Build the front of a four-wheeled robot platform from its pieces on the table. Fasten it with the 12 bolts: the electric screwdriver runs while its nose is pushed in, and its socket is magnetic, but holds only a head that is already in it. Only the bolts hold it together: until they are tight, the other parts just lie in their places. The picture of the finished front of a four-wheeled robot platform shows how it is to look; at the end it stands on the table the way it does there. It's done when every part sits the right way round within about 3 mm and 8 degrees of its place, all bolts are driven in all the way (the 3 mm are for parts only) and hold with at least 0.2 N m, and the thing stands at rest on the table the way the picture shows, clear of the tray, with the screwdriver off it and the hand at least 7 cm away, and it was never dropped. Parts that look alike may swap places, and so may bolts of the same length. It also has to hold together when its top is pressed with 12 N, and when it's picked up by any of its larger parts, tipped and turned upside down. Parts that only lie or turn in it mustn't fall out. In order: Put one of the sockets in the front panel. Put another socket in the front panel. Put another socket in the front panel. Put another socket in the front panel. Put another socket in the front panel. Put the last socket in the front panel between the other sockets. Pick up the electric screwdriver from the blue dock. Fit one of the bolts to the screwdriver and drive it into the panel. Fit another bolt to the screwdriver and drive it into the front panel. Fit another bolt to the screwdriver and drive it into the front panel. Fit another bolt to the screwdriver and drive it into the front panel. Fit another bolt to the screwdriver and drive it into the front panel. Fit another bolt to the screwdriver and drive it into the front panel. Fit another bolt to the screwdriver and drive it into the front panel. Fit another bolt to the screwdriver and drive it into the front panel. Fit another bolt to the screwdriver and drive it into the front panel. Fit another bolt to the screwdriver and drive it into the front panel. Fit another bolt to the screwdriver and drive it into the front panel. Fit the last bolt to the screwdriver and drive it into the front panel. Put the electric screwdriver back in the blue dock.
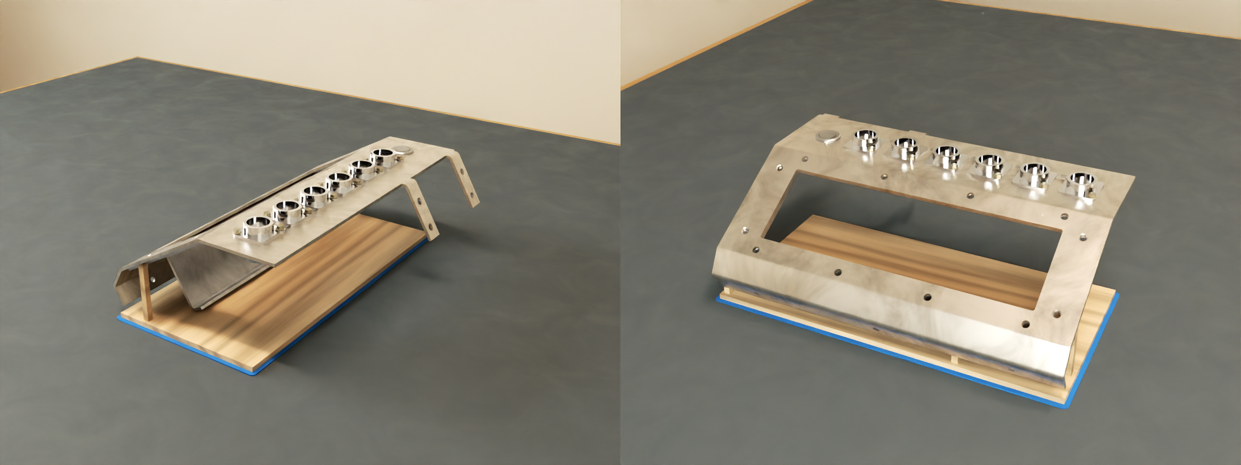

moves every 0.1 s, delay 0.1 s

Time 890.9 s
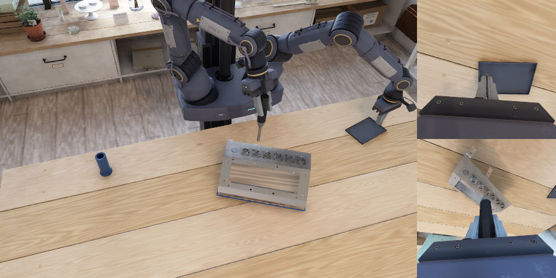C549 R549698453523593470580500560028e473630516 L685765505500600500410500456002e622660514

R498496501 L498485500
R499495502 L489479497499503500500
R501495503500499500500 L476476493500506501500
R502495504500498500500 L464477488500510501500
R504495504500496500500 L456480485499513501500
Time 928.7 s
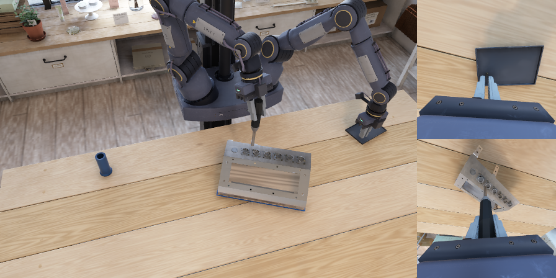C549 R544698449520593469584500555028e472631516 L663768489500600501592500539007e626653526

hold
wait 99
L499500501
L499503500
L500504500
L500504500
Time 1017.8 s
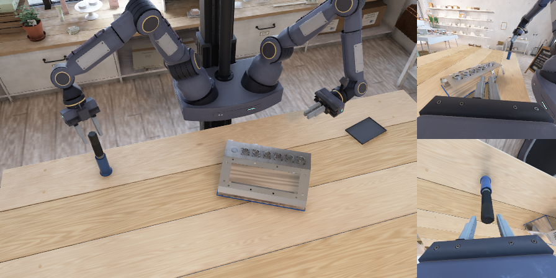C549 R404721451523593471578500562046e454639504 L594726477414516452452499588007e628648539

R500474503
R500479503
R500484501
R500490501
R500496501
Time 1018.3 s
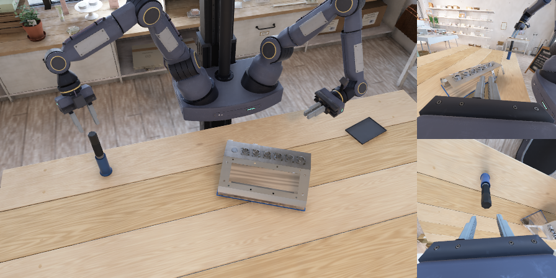C549 R404709451523593471578500562046e454636510 L594726477414516452452499588007e628648539

R500498501e502500497
hold
hold
hold
hold
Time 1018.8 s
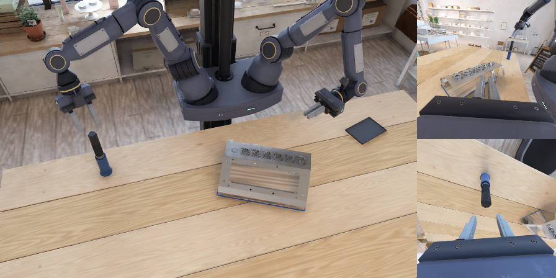C549 R404708451523593471578500562046e455636510 L594726477414516452452499588007e628648539

hold
hold
hold
hold
hold
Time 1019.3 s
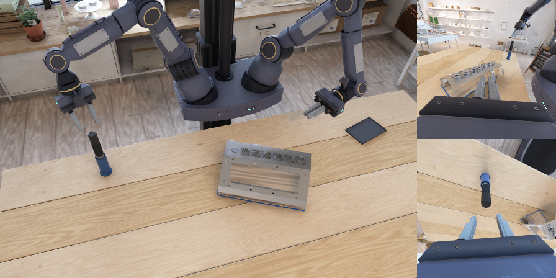C549 R404709451523593471578500562046e455636510 L594726477414516452452499588007e628648539

done
